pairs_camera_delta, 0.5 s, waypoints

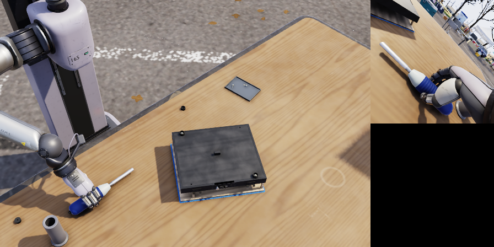R -274 210 1128, 9 57 82, 68 56 -47, 31, tips 13 20 104, 18 63 105, 3 64 106, -10 64 102. Base. Camera 1788, 1 -64 -77

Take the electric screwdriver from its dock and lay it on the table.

position x=+0 y=+2 z=+2 rotation rx=+0.1 ry=-0.1 rz=+0.1 grip=+8 thumb thumb_x=+0 thumb_y=-5 thumb_z=+0 index index_x=+0 index_y=+5 index_z=+0 middle middle_x=+0 middle_y=+5 middle_z=+0 ring ring_x=+0 ring_y=+5 ring_z=+0 | base forward=+0 left=+0 turn_left=+0.0
